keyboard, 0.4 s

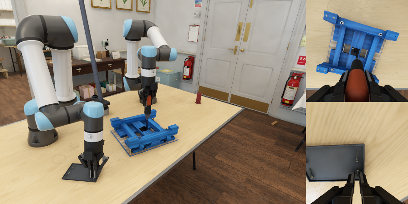R -230 590 634, -3 98 -18, 99 1 -12, 10. L -13 402 977, 1 100 -1, 68 0 73, 36. Camera 624, 1 38 92, 100 -4 0

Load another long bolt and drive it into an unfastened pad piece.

R> a5 f1 w1 q4 L> x35
